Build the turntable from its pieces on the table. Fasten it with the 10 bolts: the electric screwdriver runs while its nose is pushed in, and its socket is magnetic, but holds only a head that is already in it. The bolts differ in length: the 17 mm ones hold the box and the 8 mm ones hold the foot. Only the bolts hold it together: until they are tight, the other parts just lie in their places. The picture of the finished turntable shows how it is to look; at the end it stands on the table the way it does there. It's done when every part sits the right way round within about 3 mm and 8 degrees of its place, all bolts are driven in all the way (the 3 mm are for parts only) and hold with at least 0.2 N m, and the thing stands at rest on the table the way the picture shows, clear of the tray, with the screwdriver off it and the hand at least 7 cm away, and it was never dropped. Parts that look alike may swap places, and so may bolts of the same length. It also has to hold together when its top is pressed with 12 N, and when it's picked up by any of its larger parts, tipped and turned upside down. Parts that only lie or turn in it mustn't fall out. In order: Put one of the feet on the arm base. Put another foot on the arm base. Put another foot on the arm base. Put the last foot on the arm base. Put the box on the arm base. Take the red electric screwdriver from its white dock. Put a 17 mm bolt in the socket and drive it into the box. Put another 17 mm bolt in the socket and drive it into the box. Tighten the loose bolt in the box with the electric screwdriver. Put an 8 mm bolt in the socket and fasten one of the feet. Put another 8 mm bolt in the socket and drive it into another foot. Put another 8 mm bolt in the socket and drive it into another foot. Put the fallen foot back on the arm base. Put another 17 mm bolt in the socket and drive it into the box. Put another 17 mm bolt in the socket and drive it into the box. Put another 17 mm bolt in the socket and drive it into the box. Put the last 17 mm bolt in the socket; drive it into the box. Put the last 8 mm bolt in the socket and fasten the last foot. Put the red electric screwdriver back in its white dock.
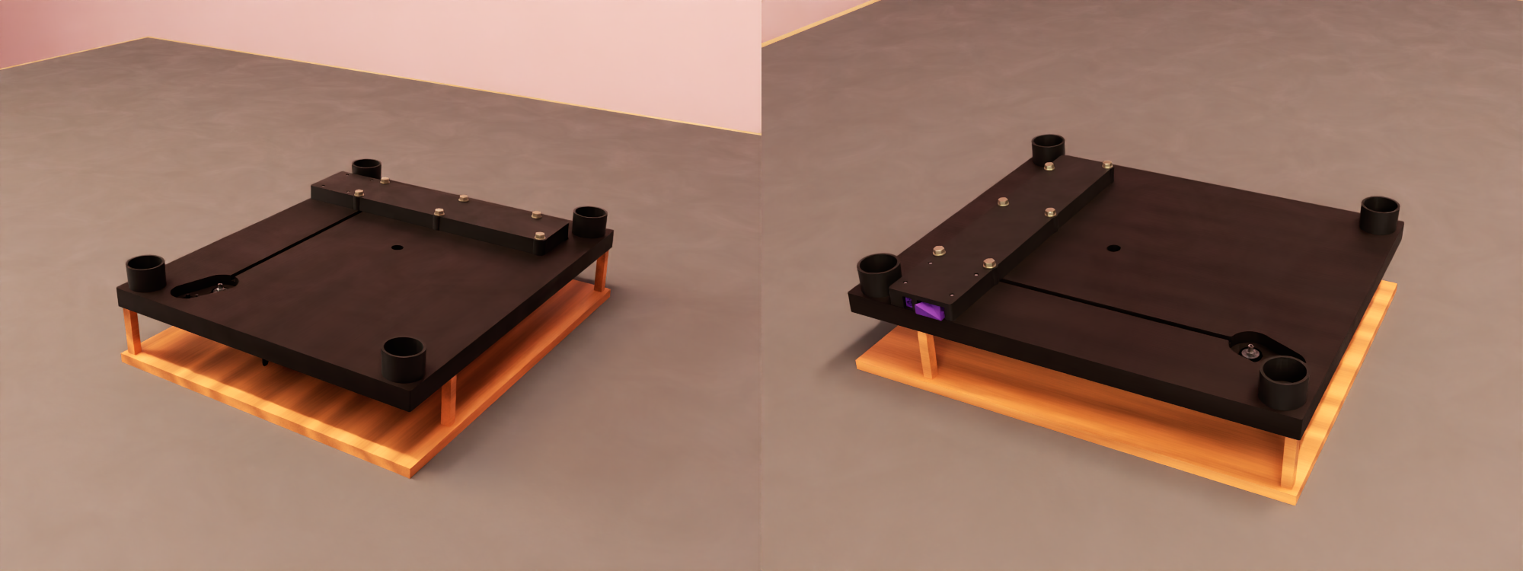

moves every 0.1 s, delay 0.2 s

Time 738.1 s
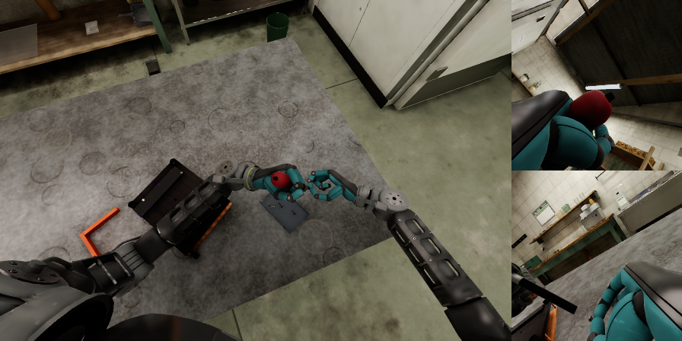C569 R539659296408534479475493597000t518541606i519554608m506545563r490544556e608616201 L524613274553480418435553445000t535438603i519464570m506465569r491469564e419648241

hold
hold
Lr500489492
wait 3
Lr499490491
Li502490486
Rt501505496
hold
hold
Ri500496498
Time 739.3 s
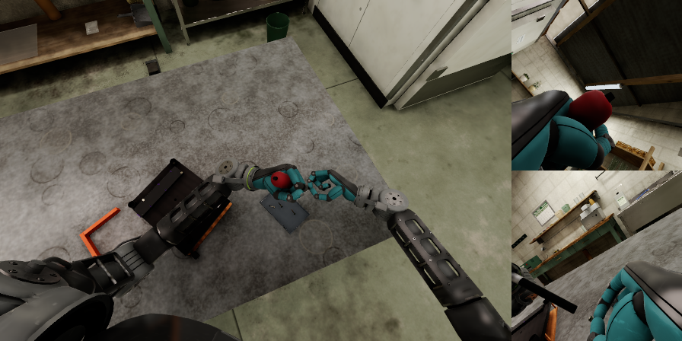C569 R539659296408534479475493597000t518541606i519554608m506545563r490544556e608616200 L524613274553480418435553445000t535438603i520464570m506465569r491468564e419648241

hold
hold
hold
hold
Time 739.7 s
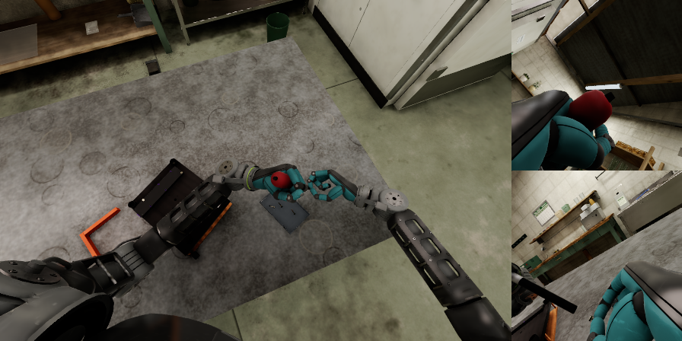C569 R539659296408534479475493597000t518541606i519553607m506545563r490544556e608616200 L524613274553480418435553445000t535438603i520464570m506465569r491468564e419648241

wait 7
Lr498490490
hold
hold
Lr499490491
Lm499492489
hold
R500500500499498500500
R499500500497495500500 Lm500492489
R499499501495491499500
R499497502492488499500 Lr500490491
